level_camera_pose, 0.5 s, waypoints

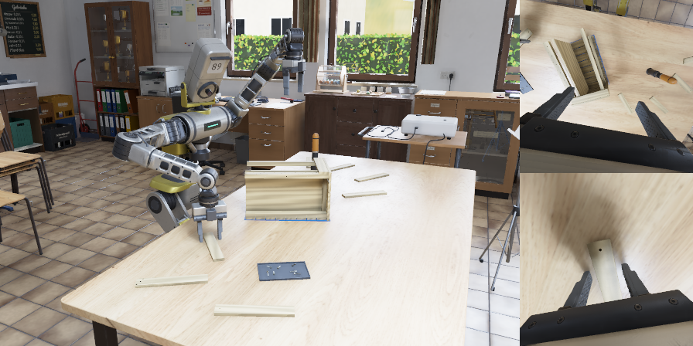R -172 645 1372, 0 100 0, 96 0 29, 54. L 134 198 1780, 0 100 0, 52 0 86, 110. Base. Camera 662, 0 29 96, 100 0 0
R457661593500600500596500529054 L534549695500600500552500586110 B500500500

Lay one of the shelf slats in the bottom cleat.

R457661593500600500596500529015
